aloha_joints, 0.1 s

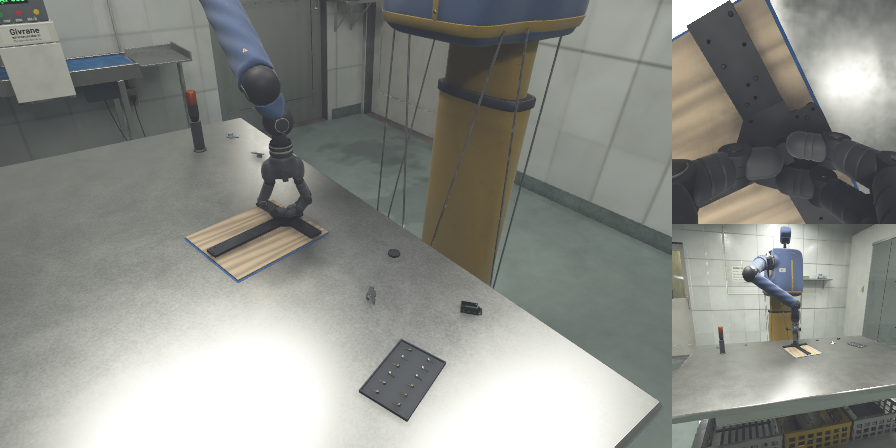R joints 74 21 -121 100 -54 -20 8, 581 -29 26, -1 4 -100, -93 36 2, 0, tips 0 -12 159, 15 11 160, -15 4 158. Torso joints 934. Base. Camera 1064 914 669, -48 -69 -54, -83 56 0
[1.298, 0.358, -2.113, 1.753, -0.946, -0.352, 0.139, 0.00, 0.000, -0.012, 0.159, 0.015, 0.011, 0.160, -0.015, 0.004, 0.158, 0.934, 0.000, 0.000, 0.000]

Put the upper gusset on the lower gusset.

[1.297, 0.355, -2.112, 1.751, -0.947, -0.352, 0.140, 0.00, 0.000, -0.009, 0.156, 0.015, 0.003, 0.155, -0.015, 0.004, 0.158, 0.934, 0.000, 0.000, 0.000]
